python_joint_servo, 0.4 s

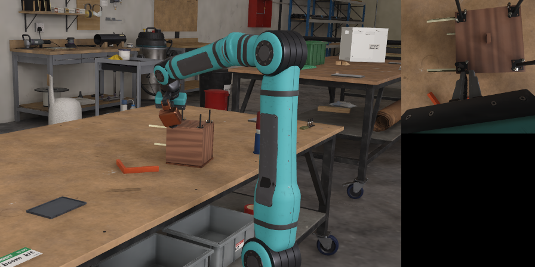R joints 21 -3 108 -22 58 -125, 619 -290 172, 17 -40 -90, -92 -40 0, 6. Base. Camera -501 1337 555, 51 -83 -21, -85 -53 3
arm.servo_j([0.367, -0.051, 1.889, -0.381, 1.013, -2.189])
arm.gripper.move(0.006)
base.move(0.000, 0.000, 0.000)

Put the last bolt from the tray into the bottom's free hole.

arm.servo_j([0.369, -0.048, 1.898, -0.383, 1.001, -2.185])
arm.gripper.move(0.000)
